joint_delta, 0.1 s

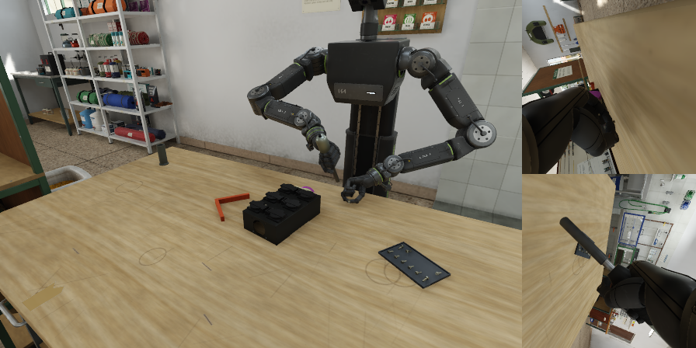R joints 64 26 -85 99 28 -30 -25, 564 76 191, 82 16 -56, -18 98 1, 0, tips 31 55 85, 16 28 63, 5 26 63, -7 22 60, -18 22 59. L joints 1 45 -52 112 -14 -17 -24, 410 101 16, 84 1 -54, 0 100 1, 0, tips 15 -34 90, 16 -45 91, 6 -37 56, -8 -35 51, -18 -34 45. Torso joints 751. Base. Camera 1338 426 577, -72 -55 -42, -59 81 -5

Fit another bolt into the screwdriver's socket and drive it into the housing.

R477476480471510527494500t498503498i502509482m499512483r499514483l500511479 L465477530478467527503500t501499499i500501499m500500500r500500500l499500499 B500500500
